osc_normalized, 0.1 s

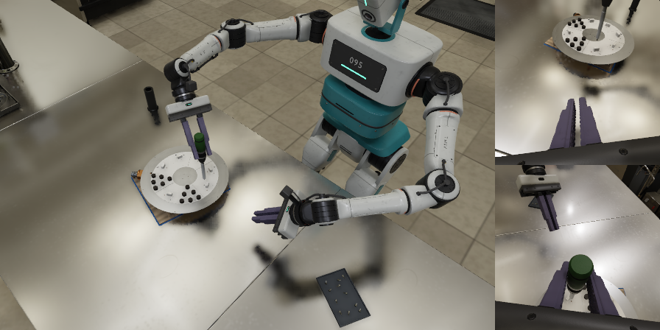R 653 -132 221, 19 68 -71, 96 -28 0, 30. L 617 93 101, 23 -68 -70, -86 -47 17, 8. Base. Camera 1028 515 1025, -43 -49 -76, -77 64 1

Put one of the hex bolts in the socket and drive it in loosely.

[-0.002, -0.003, -0.051, 0.000, 0.000, 0.000, 0.99, -0.018, 0.090, -0.010, 0.056, 0.067, 0.071, 0.86, 0.000, 0.000, 0.000]
